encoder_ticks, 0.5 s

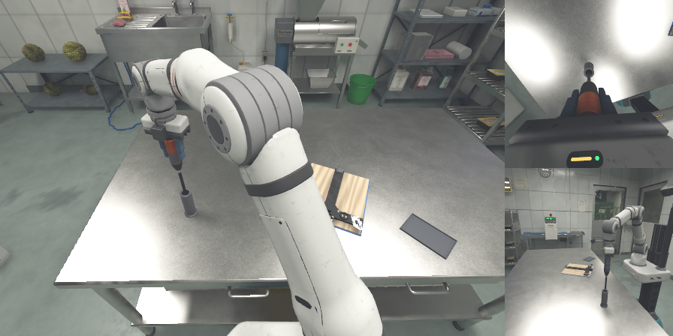R joints -38 33 74 0 73 54, 543 380 281, 0 0 -100, -27 -96 0, 36. Torso joints 455. Base. Head 0 43. Camera 7 151 731, 73 1 -69, 1 -100 0
1613,2425,2893,2047,2874,2659,36,455,0,0,2048,2053,2541

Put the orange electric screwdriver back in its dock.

1614,2450,2951,2047,2790,2659,0,455,0,0,2048,2054,2541
